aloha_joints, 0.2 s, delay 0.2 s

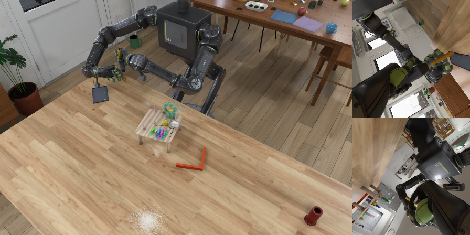R joints 61 46 -77 71 -12 88 -17, 465 -122 934, 26 96 8, -96 26 0, 0, tips 17 40 106, 19 53 108, 6 43 69, -10 41 61, -22 40 56. L joints 63 13 -49 92 103 -60 -121, 476 -141 1055, 49 -82 -29, 87 50 7, 0, tips 65 -96 79, 21 -31 73, 5 -28 61, -11 -27 55, -27 -35 65. Torso joints 365. Base. Camera 1253 895 1890, -55 -43 -71, -60 80 -2
[1.094, 0.235, -0.847, 1.598, 1.799, -1.042, -2.109, 0.00, 0.065, -0.096, 0.079, 0.021, -0.031, 0.073, 0.005, -0.028, 0.061, -0.011, -0.027, 0.055, -0.027, -0.035, 0.065, 1.070, 0.810, -1.351, 1.239, -0.208, 1.541, -0.304, 0.00, 0.017, 0.040, 0.106, 0.019, 0.053, 0.108, 0.006, 0.043, 0.069, -0.010, 0.041, 0.061, -0.022, 0.040, 0.056, 0.365, 0.000, 0.000, 0.000]

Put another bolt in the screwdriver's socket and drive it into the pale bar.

[1.097, 0.244, -0.853, 1.616, 1.777, -1.025, -2.076, 0.00, 0.064, -0.096, 0.080, 0.021, -0.031, 0.070, 0.005, -0.030, 0.060, -0.012, -0.028, 0.052, -0.027, -0.036, 0.063, 1.069, 0.820, -1.357, 1.260, -0.215, 1.511, -0.291, 0.00, 0.017, 0.042, 0.105, 0.019, 0.051, 0.107, 0.006, 0.043, 0.069, -0.010, 0.041, 0.061, -0.022, 0.040, 0.056, 0.365, 0.000, 0.000, 0.000]
